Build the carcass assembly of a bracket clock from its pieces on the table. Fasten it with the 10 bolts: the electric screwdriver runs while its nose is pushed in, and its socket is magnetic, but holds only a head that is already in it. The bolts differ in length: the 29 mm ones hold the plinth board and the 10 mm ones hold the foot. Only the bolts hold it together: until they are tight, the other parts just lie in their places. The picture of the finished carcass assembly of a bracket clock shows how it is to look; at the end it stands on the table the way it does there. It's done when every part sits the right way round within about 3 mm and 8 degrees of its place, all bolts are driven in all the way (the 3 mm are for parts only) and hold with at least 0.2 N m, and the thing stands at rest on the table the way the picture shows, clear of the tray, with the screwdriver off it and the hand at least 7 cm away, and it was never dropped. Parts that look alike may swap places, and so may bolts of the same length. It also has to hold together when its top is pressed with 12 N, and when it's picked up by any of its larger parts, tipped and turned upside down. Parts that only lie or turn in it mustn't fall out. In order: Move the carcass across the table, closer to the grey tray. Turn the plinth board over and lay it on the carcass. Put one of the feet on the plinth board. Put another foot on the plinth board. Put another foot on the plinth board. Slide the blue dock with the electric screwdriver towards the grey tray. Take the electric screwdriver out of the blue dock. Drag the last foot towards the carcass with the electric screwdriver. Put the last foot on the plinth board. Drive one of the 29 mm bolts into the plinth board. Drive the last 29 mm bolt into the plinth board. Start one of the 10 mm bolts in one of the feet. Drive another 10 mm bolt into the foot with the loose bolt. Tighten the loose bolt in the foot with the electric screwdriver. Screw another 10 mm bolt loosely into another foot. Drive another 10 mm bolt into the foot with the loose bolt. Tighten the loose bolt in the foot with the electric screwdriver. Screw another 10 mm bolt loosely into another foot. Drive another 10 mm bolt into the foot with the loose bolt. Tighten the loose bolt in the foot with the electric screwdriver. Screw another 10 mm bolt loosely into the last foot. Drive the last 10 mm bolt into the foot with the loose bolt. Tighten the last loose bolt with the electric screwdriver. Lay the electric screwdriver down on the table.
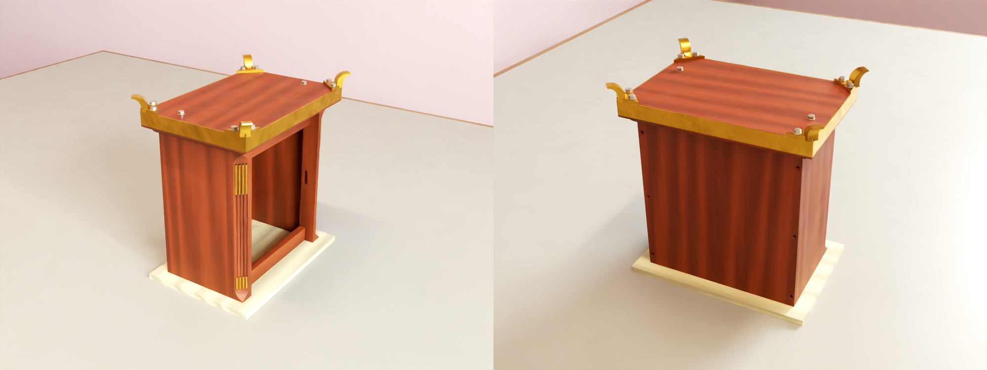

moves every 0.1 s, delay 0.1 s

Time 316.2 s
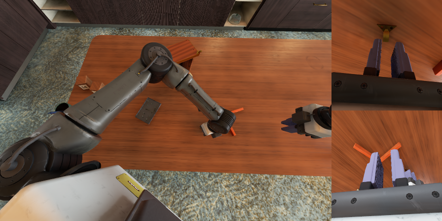C568 R617607275499600500467500406017e621571194 L553648279500600500594500533020e489571321 E535569

hold
hold
hold
hold
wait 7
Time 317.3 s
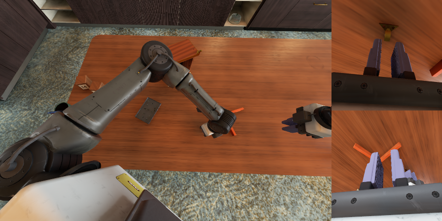C568 R617607275499600500467500406017e621571194 L553647279500600500593500537020e489570321 E535569

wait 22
L500500500500500500503
L500504500500499500500
L500511500500498500500
L500513499500498500500
L500511499500498500495
L500508500
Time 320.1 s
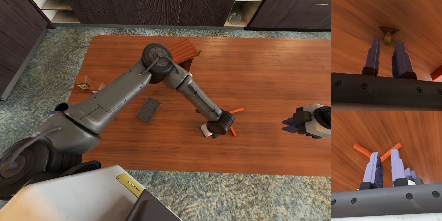C568 R617607275499600500467500406017e621571194 L553651279500600500592500539023e489573321 E535569

L500508500
L500506500
hold
hold
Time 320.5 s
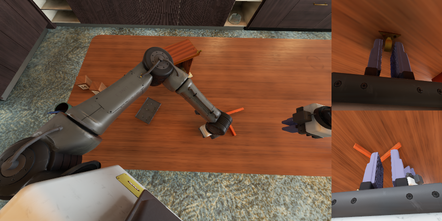C568 R617607275499600500467500406017e621571194 L553654279500600500592500540018e490575320 E535569

L500500500500500500496
hold
L500500500500500500496
hold
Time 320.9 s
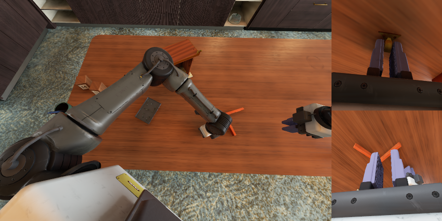C568 R617607275499600500467500406017e621571194 L553654279501600500592500540014e490575320 E535569

L500500500500500500497
hold
hold
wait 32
L500498500
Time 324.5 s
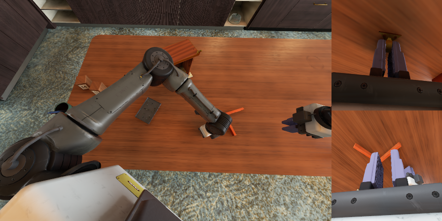C568 R617607275499600500467500406017e621571194 L553654279500600500592500540008e490575320 E535569

L500489501500499500500
L498478504500496500500
L493469512500487500500
L488464521500476500500e480474515
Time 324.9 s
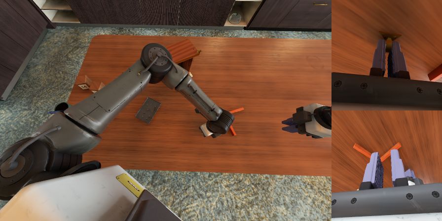C568 R617607275499600500467500406017e621571194 L552648280501600500590499544008e489572321 E535569

Re500499500 L483461526500469501500
L481460529500466501500e471472517
L480461530500464500500
L481458531500462500500
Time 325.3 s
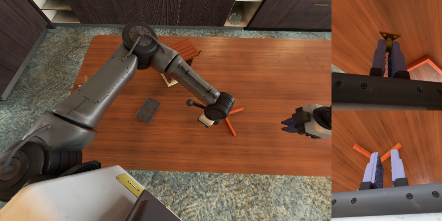C568 R617606275499600500467500406017e621570194 L545631291500600500561499579008e478561328 E535569

L480462533500461500500
L480465534500460501500e467477511
L479468533500460501500
L479469533500460500500
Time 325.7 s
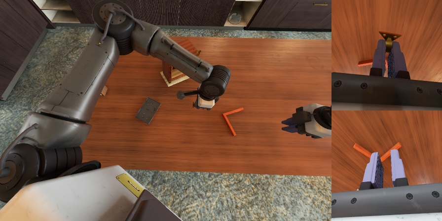C568 R617608275499600500467500406017e621572194 L537616305500600501507499600008e464553334 E535569

L479472533500460500500e467483505
L479472533500460500500
L479475534500460500500
L479477534500460500500e471486501
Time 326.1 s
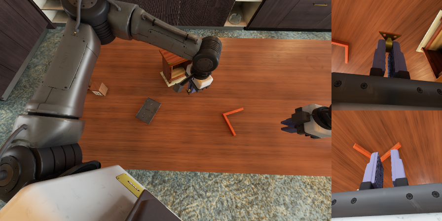C568 R617608275499600500467500406017e621571194 L528604320500600501450499587008e450545337 E535569

L479480533500460500500
L478482534500460500500
L478486534500460501500e476492499
L478488534500460501500
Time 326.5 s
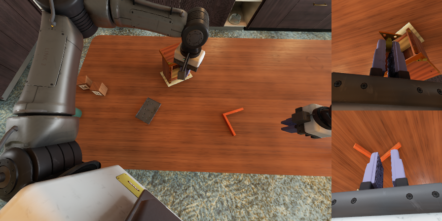C568 R617607275499600500467500406017e621571194 L518596334500600500410500544008e438540337 E535569

L479489533500460500500
L479492533500461500500e481496499
L479494534500460500500
L479495534500460500500
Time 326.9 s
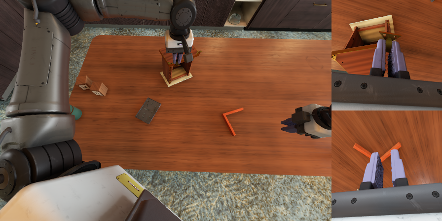C568 R617608275499600500467500406017e621571194 L509592349499600500401499487008e430538337 E535569

L479498533500460500500e487499498
L479500533501460500500
L478504535501460500500
L476507537500461500500
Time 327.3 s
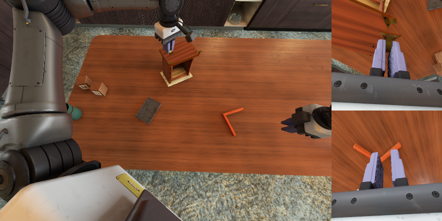C568 R617607275499600500467500406017e621571194 L500591363500600500425500434008e424538336 E535569

L474512539500467500500e493506501
L474515540500475500500
L479517534500484500500
L484519525500491501500
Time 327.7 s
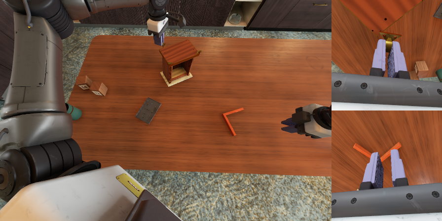C568 R617607275499600500467500406017e621571194 L489596379500600499461499408008e421541336 E535569

L491520514501496501500
L497519505501499500500
L500512501
hold
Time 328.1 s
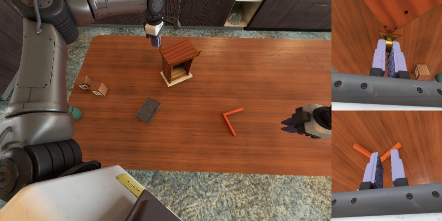C568 R617607275499600500467500406017e621571194 L486604384499600499467499406008e421545338 E535569

L501500500
hold
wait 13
L500501500
L501503499500500499500
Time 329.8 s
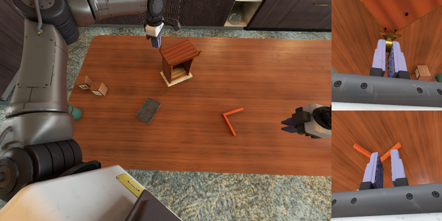C568 R617607275499600500467500406017e621571194 L486604384499600500466499406008e421546338 E535569

L502506499499499497500
L501506499
L500505500
L501504500
